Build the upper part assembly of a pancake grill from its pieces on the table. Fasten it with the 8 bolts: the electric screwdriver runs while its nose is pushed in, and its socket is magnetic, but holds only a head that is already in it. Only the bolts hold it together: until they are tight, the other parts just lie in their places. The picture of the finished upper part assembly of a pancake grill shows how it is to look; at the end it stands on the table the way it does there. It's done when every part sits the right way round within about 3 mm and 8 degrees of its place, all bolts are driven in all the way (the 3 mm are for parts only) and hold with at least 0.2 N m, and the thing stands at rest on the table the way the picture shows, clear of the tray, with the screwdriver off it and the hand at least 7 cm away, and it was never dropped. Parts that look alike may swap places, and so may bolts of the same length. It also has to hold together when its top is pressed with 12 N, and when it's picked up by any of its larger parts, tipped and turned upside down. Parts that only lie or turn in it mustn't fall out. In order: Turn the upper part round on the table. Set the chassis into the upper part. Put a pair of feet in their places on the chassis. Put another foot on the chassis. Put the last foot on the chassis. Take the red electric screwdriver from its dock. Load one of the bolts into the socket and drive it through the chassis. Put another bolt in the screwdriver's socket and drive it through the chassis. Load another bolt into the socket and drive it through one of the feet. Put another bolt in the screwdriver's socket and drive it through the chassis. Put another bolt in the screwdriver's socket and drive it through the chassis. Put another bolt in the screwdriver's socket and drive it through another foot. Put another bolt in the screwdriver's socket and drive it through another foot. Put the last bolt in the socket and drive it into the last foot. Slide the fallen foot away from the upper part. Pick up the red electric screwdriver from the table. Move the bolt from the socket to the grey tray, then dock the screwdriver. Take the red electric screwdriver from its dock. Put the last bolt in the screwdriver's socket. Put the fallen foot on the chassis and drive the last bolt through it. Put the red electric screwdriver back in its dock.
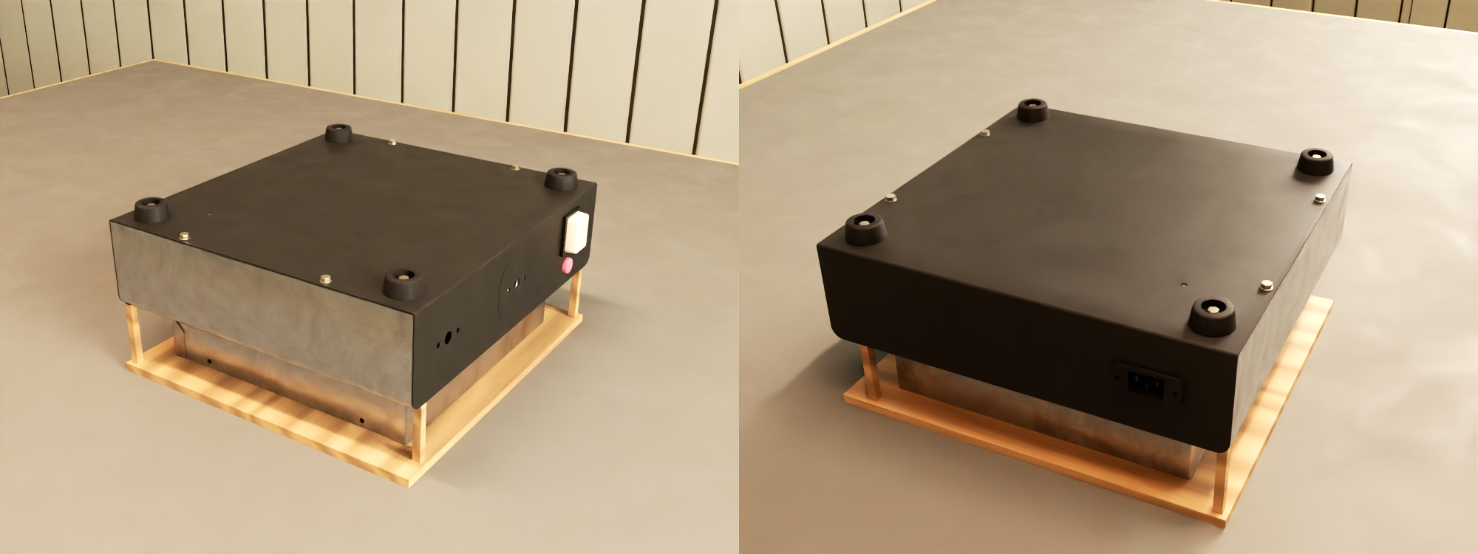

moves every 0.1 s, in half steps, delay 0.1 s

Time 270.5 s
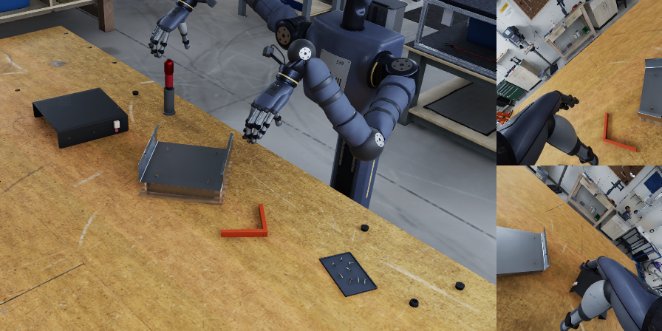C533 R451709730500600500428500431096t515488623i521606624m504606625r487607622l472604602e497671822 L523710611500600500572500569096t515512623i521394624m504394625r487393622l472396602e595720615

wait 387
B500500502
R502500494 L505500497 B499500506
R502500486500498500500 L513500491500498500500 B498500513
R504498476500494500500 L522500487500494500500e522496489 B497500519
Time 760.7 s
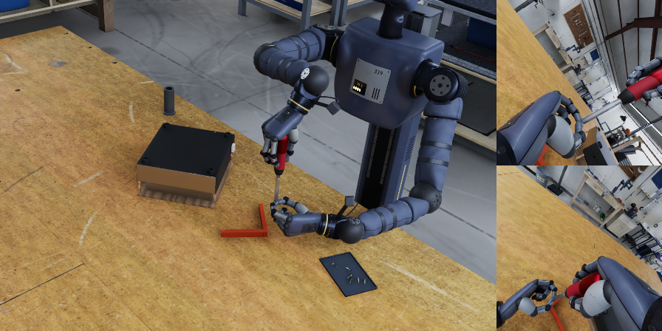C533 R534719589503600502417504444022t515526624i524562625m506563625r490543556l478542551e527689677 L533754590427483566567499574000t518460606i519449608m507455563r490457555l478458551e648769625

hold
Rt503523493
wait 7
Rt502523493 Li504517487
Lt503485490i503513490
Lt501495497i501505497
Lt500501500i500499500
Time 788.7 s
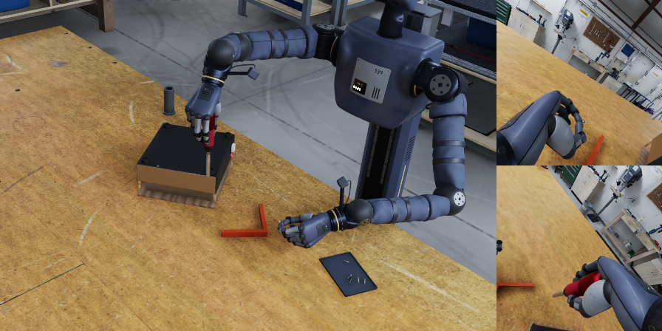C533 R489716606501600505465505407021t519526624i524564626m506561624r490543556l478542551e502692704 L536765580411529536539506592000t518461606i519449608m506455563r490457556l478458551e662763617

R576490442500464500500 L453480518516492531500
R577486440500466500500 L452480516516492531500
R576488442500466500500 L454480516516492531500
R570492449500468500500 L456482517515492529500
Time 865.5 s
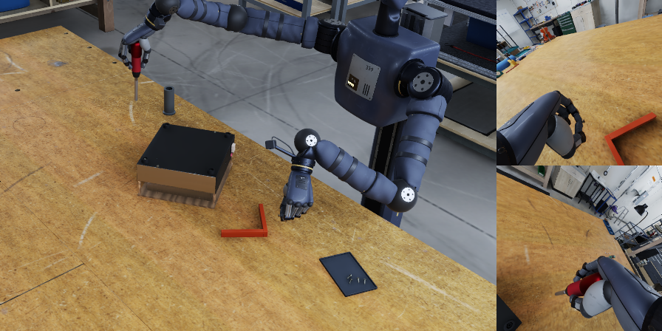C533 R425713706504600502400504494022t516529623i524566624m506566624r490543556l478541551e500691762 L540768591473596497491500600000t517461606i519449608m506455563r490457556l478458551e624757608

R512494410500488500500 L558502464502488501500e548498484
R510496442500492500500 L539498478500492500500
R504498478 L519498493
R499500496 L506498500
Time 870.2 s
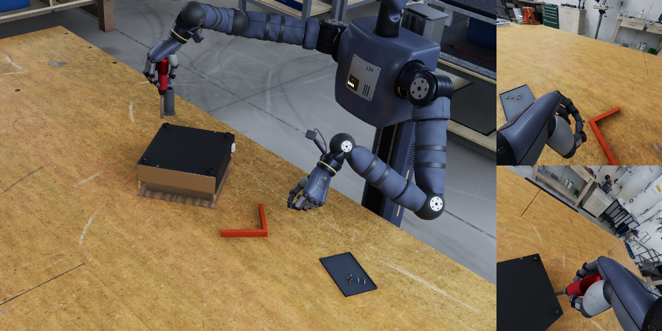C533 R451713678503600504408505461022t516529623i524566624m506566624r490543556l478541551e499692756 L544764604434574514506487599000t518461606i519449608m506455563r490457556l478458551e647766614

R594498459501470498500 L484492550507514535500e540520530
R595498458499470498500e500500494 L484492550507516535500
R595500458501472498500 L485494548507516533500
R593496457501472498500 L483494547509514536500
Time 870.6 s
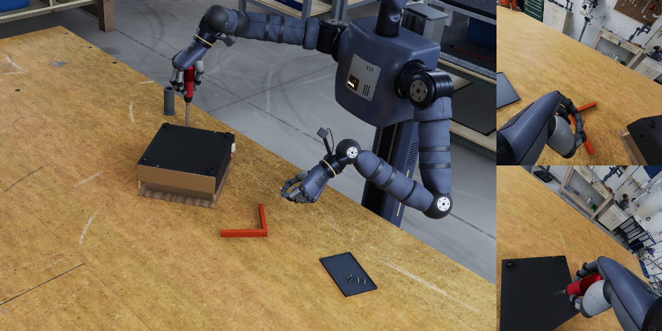C533 R471713669503600505418505442022t516529623i524566624m506566624r490543556l478541551e499693756 L540762615420554525521485597000t518461606i519449608m506455563r490457556l478458551e655769620

R594498461501472498500 L484496550509514536500
R594498461501472498500 L482496549507514535500
R594500461501470498500 L480494550507514533500t502489493
R594500459501470498500e503496468 L480494550507516533500e509520536
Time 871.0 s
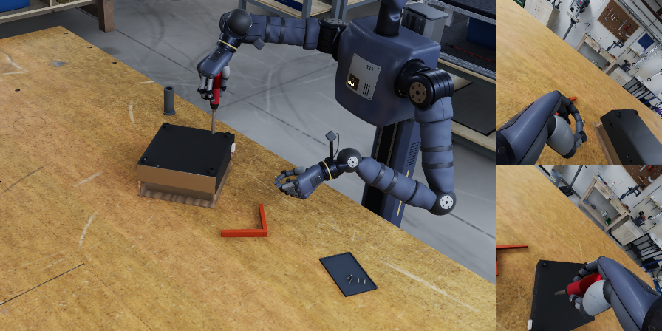C533 R491713661502600506432506427022t516529623i524566624m506566624r490543556l478541551e499693752 L536760626412531537534487593000t518461606i519449608m506455563r490457556l478458551e661772629

R592496461501472498500 L482496549507516535500
R591496463501472498500 L483496547509514536500
R589498464499472498500 L483494547509514534500
R581500462499474498500 L483496547507514533500
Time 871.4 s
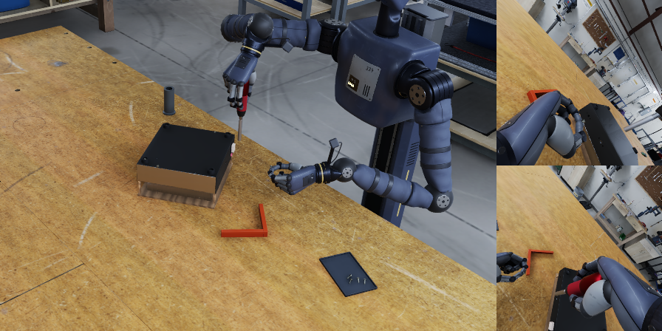C533 R511713652502600507450507414022t516529623i524566624m506566624r490543556l478541551e500693744 L531758637412506547547492588000t518461606i519449608m506455563r490457556l478458551e662776638

R570504463501478498500 L484498543506512531500
R555508474501484498500 L486496536506510524500
R540512484501488498500e505500483 L489496526503508518500
R521510493 L492496514501506511500
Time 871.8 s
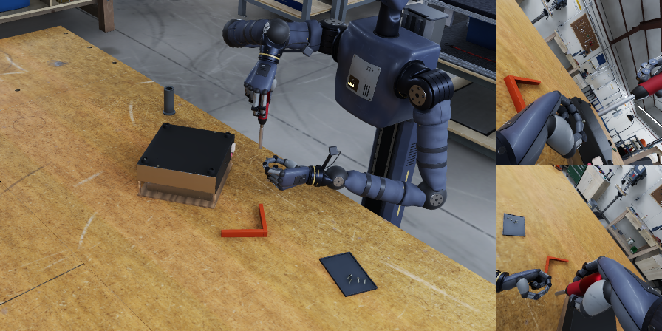C533 R525715646502600507463508407022t516529623i524566624m506566624r490543556l478541551e502693735 L528756645417486554555498583000t518461606i519449608m506455563r490457556l478458551e659779645

R507506498 L496498507501502504500
R502502499
hold
Rm499493498
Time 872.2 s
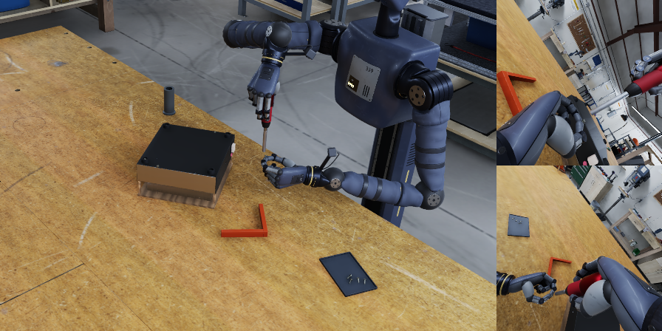C533 R527717645502600508464508407022t516529623i524566624m506566624r490543556l478541551e503694734 L527756647419483556556500583000t518461606i519449608m506455563r490457556l478458551e658780645

hold
hold
Rt501518494
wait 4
Lt501489493
R500498500
hold
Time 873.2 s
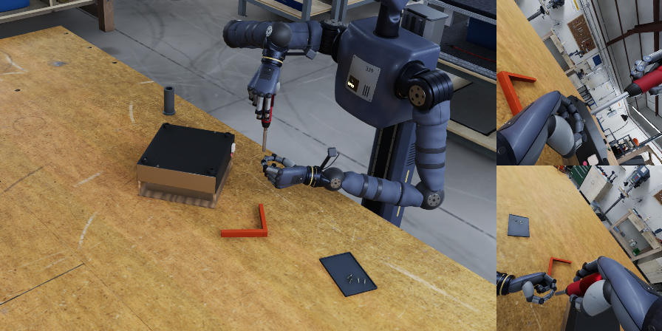C533 R527717645502600508464508407022t515529623i524566624m506566624r490543556l478541551e503694734 L527756647419483556556500583000t518461606i519449608m506455563r490457556l478458551e658780645

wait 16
Rt500518494
hold
hold
hold
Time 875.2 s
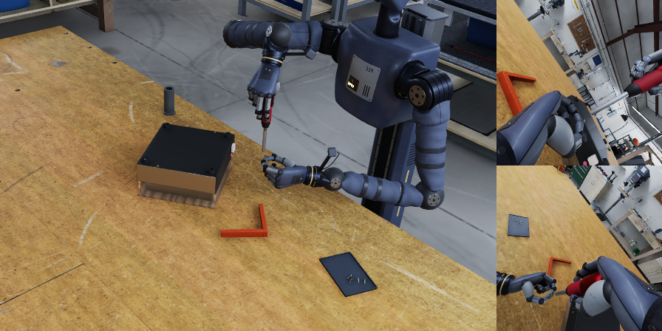C533 R527717645502600508464508407022t515529623i524566624m506566624r490543556l478541551e503694734 L527756647419483556556500583000t518461606i519449608m506455563r490457556l478458551e658780645

hold
hold
Rt501518494
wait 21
Rt502518494
hold
hold
hold
Rm501493497 Lt500489493
hold
Rm500493497
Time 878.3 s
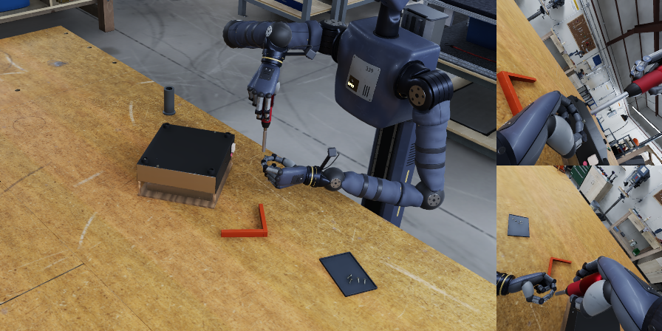C533 R527717645502600508464508407022t515529623i524566624m506566624r490543556l478541551e503694734 L527756647419483556556500583000t518461606i519449608m506455563r490457556l478458551e658780645

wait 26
Rt501517494
hold
hold
hold
hold
hold
hold
hold
hold
hold
hold
hold
hold
hold
hold
hold
hold
Rt501517495
hold
hold
hold
hold
hold
hold
hold
hold
hold
hold
hold
Ri498491498
hold
hold
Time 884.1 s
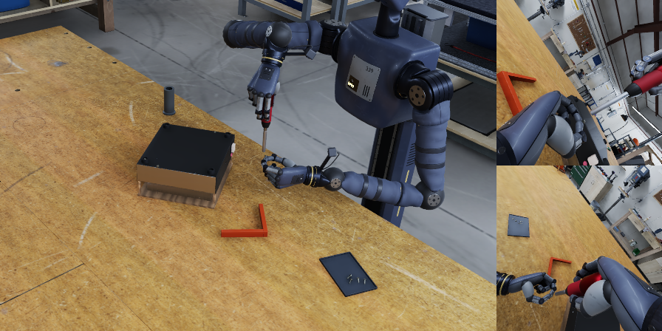C533 R527717645502600508464508407022t515529623i523566625m506566624r490543556l478541551e503694734 L527756647419483556556500583000t518461606i519449608m506455563r490457556l478458551e658780645

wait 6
Lt500489493
hold
hold
Rt501518494
hold
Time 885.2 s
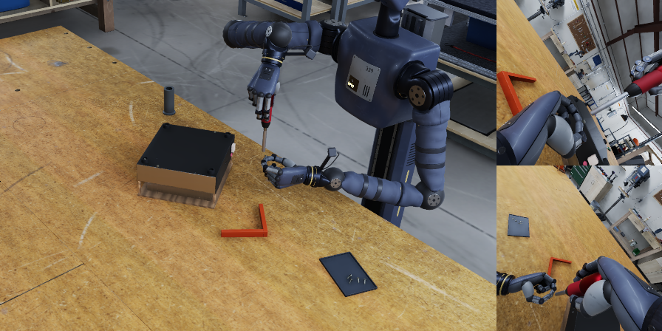C533 R527717645502600508464508407022t515529623i523566625m506566624r490543556l478541551e503694734 L527756647419483556556500583000t518461606i519449608m506455563r490457556l478458551e658780645

Lt501483489i504516487
Lt501481487i504518485
Lt502481487
hold
hold
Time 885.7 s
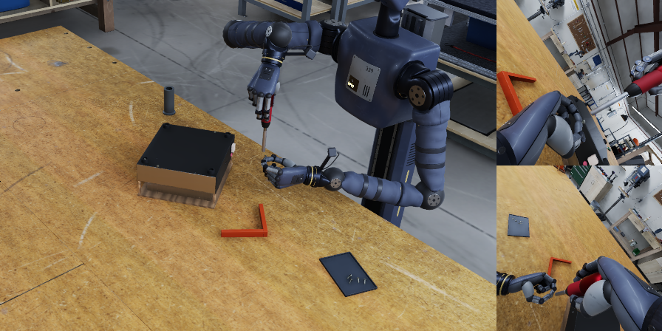C533 R527717645502600508464508407022t515529623i523566625m506566624r490543556l478541551e502694734 L527756647419483556556500583000t516460606i519449608m506455563r490457556l478458551e658780645

Li504519484
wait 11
Li504518484
hold
hold
Lt504482487
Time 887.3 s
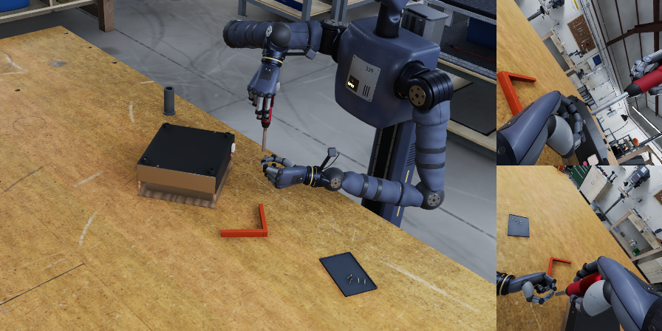C533 R527717645502600508464508407022t515529623i523566625m506566624r490543556l478541551e503694734 L527756647419483556556500583000t516460606i519449608m506455563r490457556l478458551e658780645

Rt500517495
hold
hold
hold
Rt501518494
hold
hold
Lt505481487
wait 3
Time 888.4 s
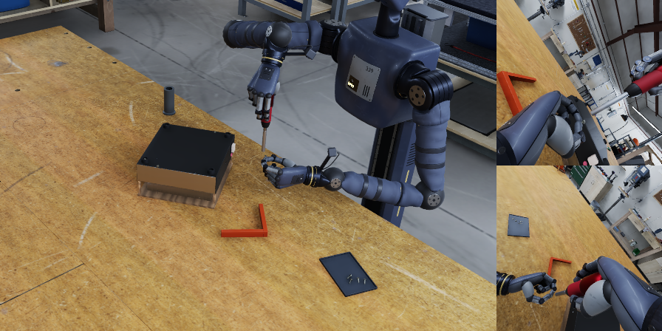C533 R527717645502600508464508407022t514529623i523565625m506566624r490543556l478541551e502694734 L527756647419483556556500583000t516460606i519449608m506455563r490457556l478458551e658780645

Rt502517495
R503500503
R505504504
R507508504
R509510505
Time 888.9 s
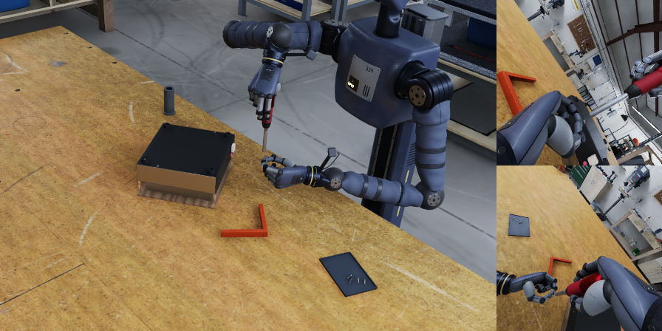C533 R527717645502600508464508407022t515529623i523565625m506566624r490543556l478541551e502694734 L527756647419483556556500583000t516460606i519449608m506455563r490457556l478458551e658780645

R509512507
R507514506500498500500
R503510503500494500500
R500506500500488500500
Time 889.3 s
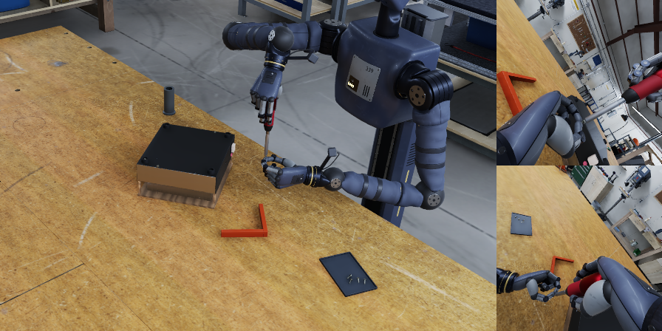C533 R529721647502600508466508406022t515529623i523565625m506566624r490543556l478541551e502696735 L527756647419483556556500583000t516460606i519449608m506455563r490457556l478458551e658780645

R501502498500480500500
R502500501500474500500
R502500501500468500500
R502500501500462500500
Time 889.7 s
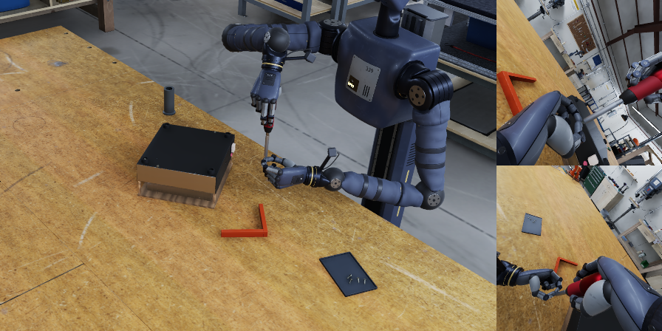C533 R529721646500600508481508402022t515529623i523565625m506566624r490543556l478541551e502698736 L527756647419483556556500583000t516460606i519449608m506455563r490457556l478458551e658780645

R502498501500462500500
R502498501498462499500
R501498502500462500500 Lt505481487
R499498502500462500500
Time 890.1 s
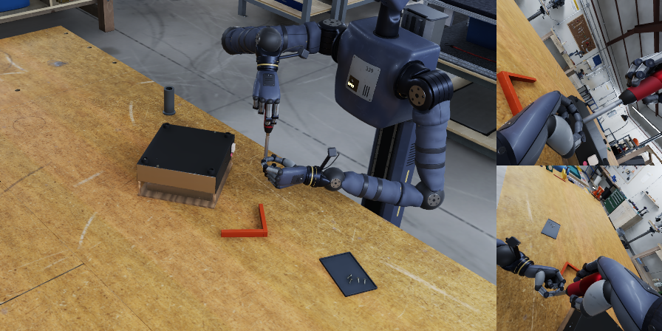C533 R529722646498600507509508401022t515529623i523566625m506566624r490543556l478541551e501701737 L527756647419483555556500583000t516460606i519449608m506455563r490457556l478458551e658780645

R500498500501462498500 Lt505481487i504518485
R500498500501462498500
R502500501500462500500 Lt505482488
R502500501500462500500e503500488 Li504517486
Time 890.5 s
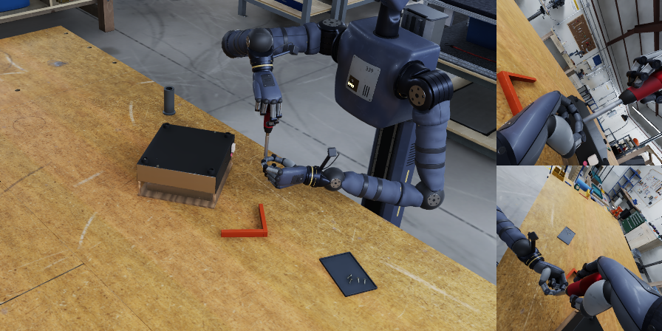C533 R529722646496600507537508407022t515529623i523566625m506566624r490543556l478541551e502703735 L527756647419483555556500583000t517460606i519449608m506455563r490457556l478458551e658780645

R502498501500462500500
R502498501500462500500
R502500501502462499500 Lt503481487i504517485
R502500501502464499500
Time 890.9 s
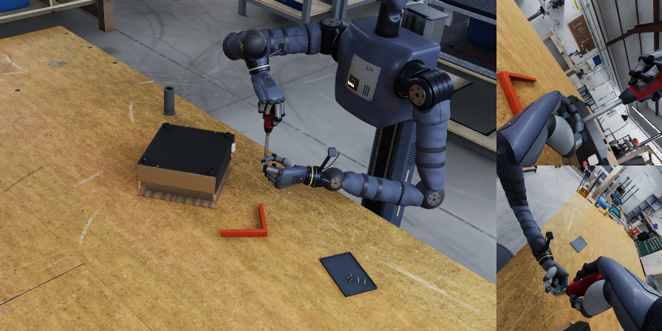C533 R529722646494600505561508421022t515529623i523566625m506566624r490543556l478541551e503704732 L527756647419483555556500583000t518460606i519449608m506455563r490457556l478458551e658779646

R502500501500468500500
R501500502500472500500
R502498501500480500500t501518494 Lt503481487i504517487
R500498500501488498500
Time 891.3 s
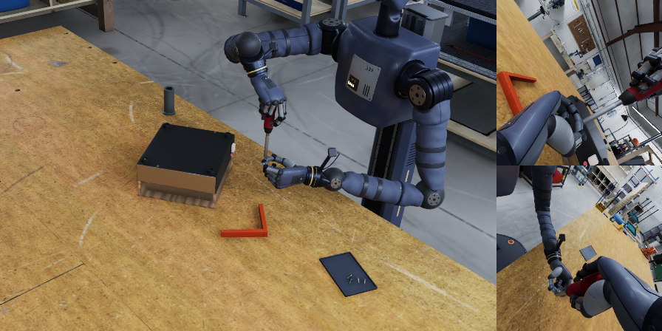C533 R529722647493600505578508438022t515528624i523565625m506566624r490543556l478541551e504704728 L527756647419483555556500583000t518459606i520451607m506455563r490457556l478458551e658779646

R500498500501494498500m500494498
Lt502485490i503513490l500500501
Lt501487492i502511492m500500501r499501501l501501501
Lt501486491m500501502r500501502l501501502
hold
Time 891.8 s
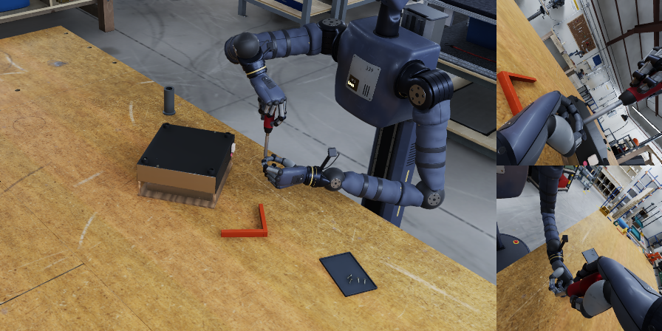C533 R529722647493600505580508441022t514528623i523565625m506566624r490543556l478541551e505704727 L527756647419483556556500583000t518459606i520450607m506455563r490457556l478459551e658779645

Li502511492r500500501
Lt501487492m500500501
Lm500500501
hold
Lt501488492i502510492m500500501r500500501
Ll500500501
Rt502518495
Lt501486491i502512491
Rt502518494
Lr500500499l500500499
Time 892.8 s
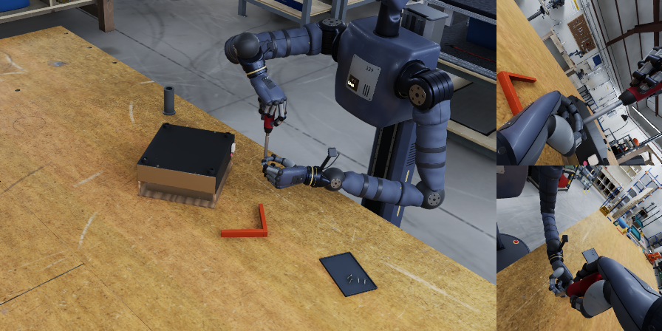C533 R529722646493600505580508441022t515528624i523565625m506565624r490543556l478541551e505704727 L527756647419483556556500583000t518458606i520450607m506456566r490458559l478459553e658779645

Lt501488492i502511492
Ll501500500
hold
Lr500500501
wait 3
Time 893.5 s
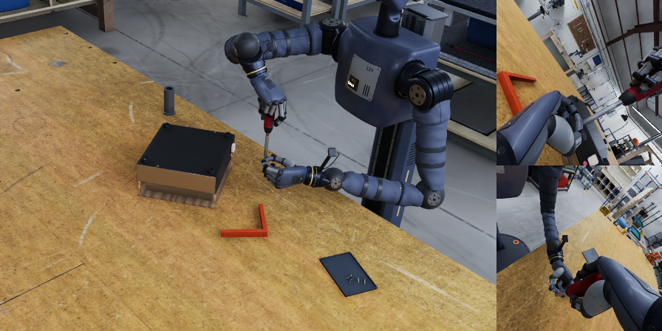C533 R529722647493600505580508441022t515528623i523565625m506565624r490543556l478541551e505704727 L527756647419483556556500583000t518458607i520450608m506456566r490458559l479459553e658779645

hold
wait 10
Lt501492494i502507495m500500502r500501501l501500501
Lt500500497i500498498m500501505r500502503l501502503
Lt499506500i499491500m500500504r500501503l500502504
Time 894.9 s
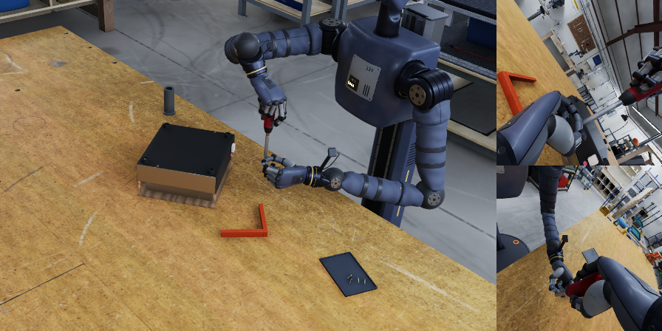C533 R529722647493600505580508441022t515528623i523565625m506565624r490543556l478541551e505704727 L527756647419483556556500583000t518458606i519450607m506456566r490458559l479459554e658779645

Lt499507501i499491501l500502503
Li499493502m500500502r500500502
Lt500505501m500500502r500500502l500500502
Lm500500502r500500502
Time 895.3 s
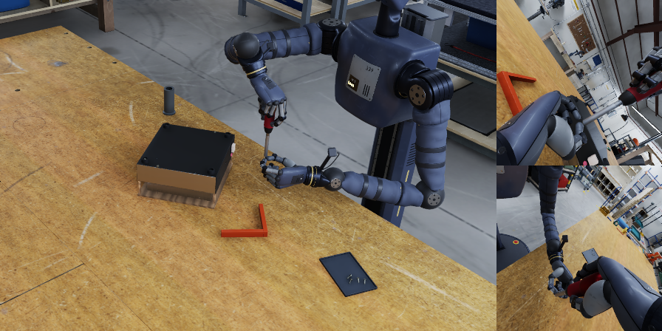C533 R529722646493600505580508441022t515528623i523565625m506565624r490543556l478541551e505704727 L527756647419483556556500583000t517464606i518441608m506456571r490459563l479461557e658779645

Lt500501500m500500502r500500502
R500496500 Lm500500502r500500502l500500501
R500494500 Lt500499500
R500486500499500502500 L504500499
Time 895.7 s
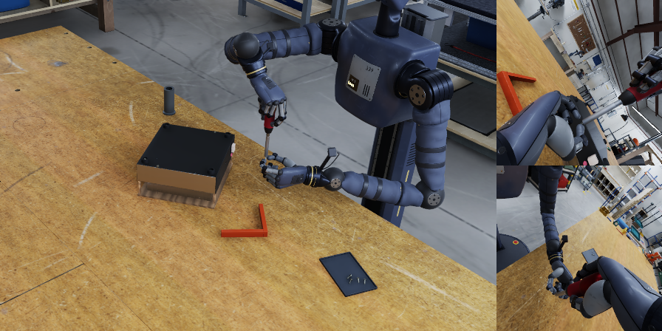C533 R529722646494600505580508441022t515528623i523565625m506566624r490543556l478541551e505704727 L527756647419483556556500583003t517466607i518441608m507457573r490459565l479461559e658779645

R501480498 L507500496
R493474496500504500500 L515502490
R481474495500510500500t502518495 L523504485
R461480489500518500500 L527504478497502495500
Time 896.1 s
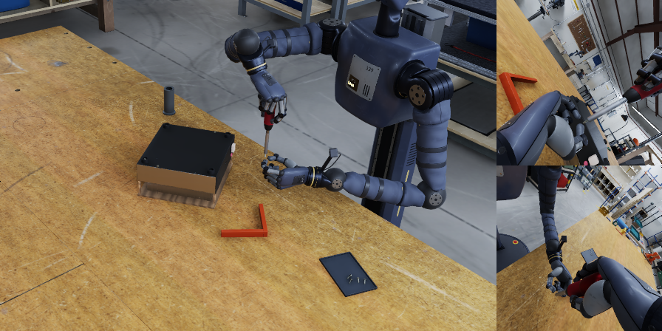C533 R528718646493600505579508440022t515528623i523565625m506566624r490543556l478541551e505702726 L529756646419483556556500583002t517466607i518441608m507456574r490459566l479461559e660779645

R447490483500526500500 L526506472492502490500
R435498478500532500500 L523504469488502482500
R428504474500536500500e499488504 L516504471486504475500
R422506474499538502500 L509502474483506472500e508452403
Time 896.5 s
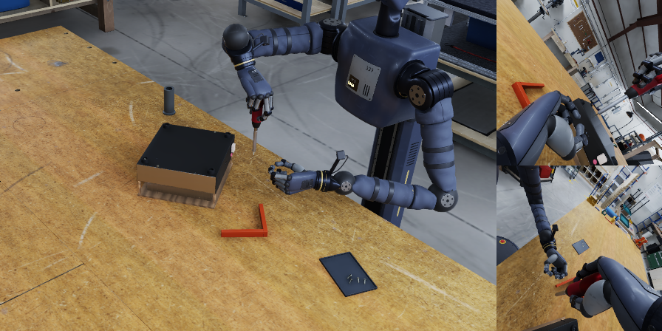C533 R518716643495600506567508427022t515528624i523565625m506566624r490543556l478541551e505700726 L534758640418492557557499582002t517466607i518441608m507456574r490459566l479461559e666775636

R421508478499538502500 L504502476479506469500
R419510478500538500500e504490495 L503504476480504468500
R418504473498538501500 L501500473480504468500e486434409
R422508474499538502500e509484482 L503502474480506468500
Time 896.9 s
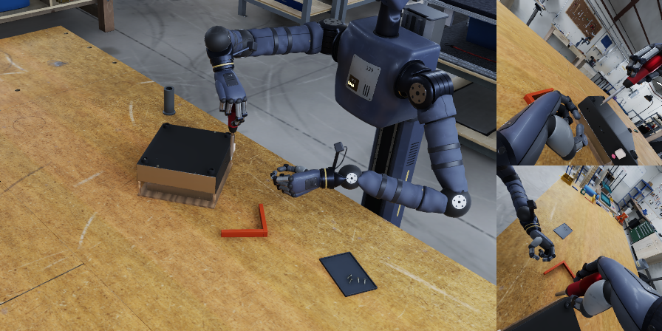C533 R501718637497600507544508411022t515529624i523565625m506566624r490543556l478541551e505697725 L536759635422518559560497580002t517466607i518441608m507456574r490459566l479461559e667763616

R424514475500538500500 L504506476480506468500e476440421
R428508474499536502500 L504500472477506469500
R437514479499530502500 L505506472477508469500
R454506485499522502500 L508502469479512471500
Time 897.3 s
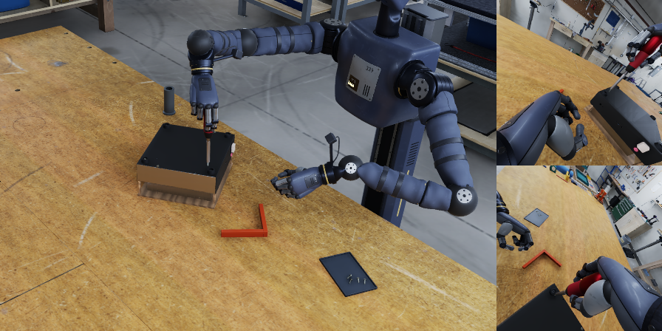C533 R484721632499600508518508402022t515529624i523565625m506566624r490543556l478541551e508695720 L537762629431545557562494578002t517466607i518441608m507456574r490459566l479461559e662750600

R471506492499514502500 L513506466481516472500
R487500496499508502500t501518494 L517504461482520474500
R496498499 L520504458482522476500
L522506456482524476500
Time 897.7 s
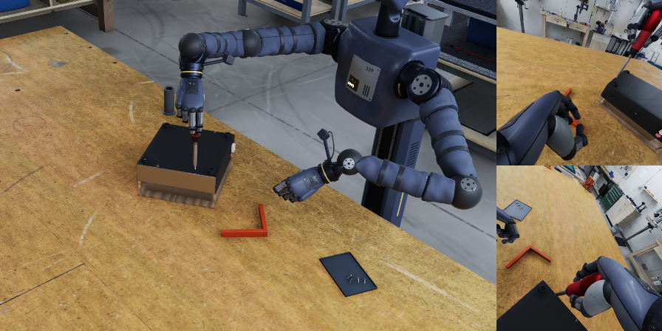C533 R477722629499600508506508401022t515529624i523565625m506566624r490543556l478541551e510694716 L540763621449565556569492572002t517466607i518440608m507456574r490459566l479461559e660736591

L522506458482524476500
L520508458482524476500
L519510460482524476500
L520512458482526476500
